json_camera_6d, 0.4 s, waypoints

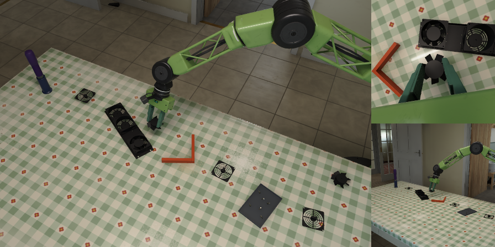R -131 0 1292, -25 83 50, -81 -46 35, 41. Base. Camera 1084, 0 -63 -78
{"arm": {"position": [-0.131, 0.000, 1.292], "rotation": [-0.522, 0.318, -0.792, -0.815, -0.461, 0.352], "gripper": 0.041}, "base": [0.000, 0.000, 0.000]}

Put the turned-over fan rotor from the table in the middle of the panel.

{"arm": {"position": [-0.131, 0.000, 1.292], "rotation": [-0.521, 0.317, -0.792, -0.815, -0.461, 0.352], "gripper": 0.032}, "base": [0.087, -0.036, 0.015]}
